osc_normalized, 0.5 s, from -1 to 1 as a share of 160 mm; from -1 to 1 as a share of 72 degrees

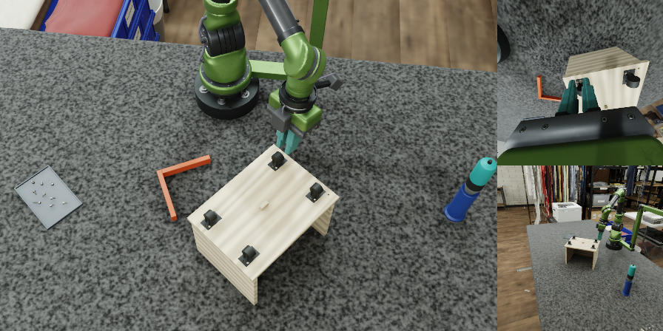R 283 177 214, 9 -8 -99, 63 78 0, 13. Camera 894 192 1108, -52 -8 -85, -13 99 -1

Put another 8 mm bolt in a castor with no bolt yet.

[0.379, -0.343, 0.155, 0.118, 0.196, -0.277, 0.72]
